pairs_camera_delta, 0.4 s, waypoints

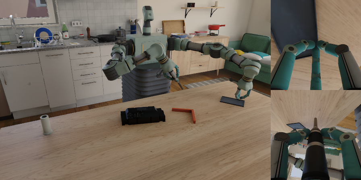R 252 -78 1215, 55 62 56, -20 -55 81, 23, tips 0 -21 146, 18 9 145, -16 8 144. L 719 46 1333, 3 75 66, 7 -66 75, 5, tips 0 11 147, 9 -5 146, -9 -5 146. Base. Camera 625, -1 -91 -41

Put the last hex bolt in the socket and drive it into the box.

R: position x=+0 y=+0 z=+0 rotation rx=-0.1 ry=+0.0 rz=+0.0 grip=-15 thumb thumb_x=+2 thumb_y=+23 thumb_z=-12 index index_x=-26 index_y=-21 index_z=-21 middle middle_x=+19 middle_y=-12 middle_z=-12 | L: position x=+1 y=+13 z=+9 rotation rx=-0.1 ry=+0.0 rz=+0.1 grip=+1 index index_x=+0 index_y=+0 index_z=+0 middle middle_x=+0 middle_y=+0 middle_z=+0 | base forward=+0 left=+0 turn_left=+0.0
